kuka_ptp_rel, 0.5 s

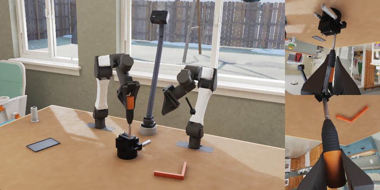R joints 51 12 66 57 90 0, 336 46 268, 44 55 -71, -78 63 1, 36. L joints 6 -35 112 67 48 -43, 248 187 235, 36 -71 -60, 89 45 0, 17. Camera 1555 667 728, -87 -40 -28, -42 91 2

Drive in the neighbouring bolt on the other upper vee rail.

R: PTP_REL {A1 0.00, A2 -0.36, A3 1.02, A4 -0.70, A5 0.01, A6 0.02}
R: GRIP(25.9)
